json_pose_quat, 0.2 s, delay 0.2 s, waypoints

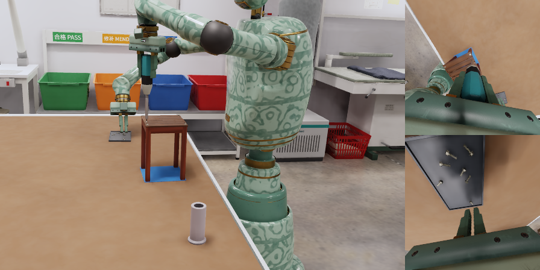R 545 -262 47, -1 50 -87, -100 -3 0, 7. L 489 192 366, -1 -1 -100, 80 -60 0, 34. Base. Camera 620 1620 588, -21 -94 -28, -98 21 5
{"right": {"position": [0.545, -0.262, 0.047], "rotation": [0.181, -0.694, 0.671, 0.185], "gripper": 0.007}, "left": {"position": [0.489, 0.192, 0.366], "rotation": [0.002, 0.895, 0.446, -0.004], "gripper": 0.034}, "base": [0.000, 0.000, 0.000]}

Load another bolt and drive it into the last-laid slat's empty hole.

{"right": {"position": [0.546, -0.262, 0.048], "rotation": [0.184, -0.696, 0.669, 0.183], "gripper": 0.009}, "left": {"position": [0.489, 0.192, 0.364], "rotation": [0.004, 0.896, 0.444, -0.002], "gripper": 0.000}}
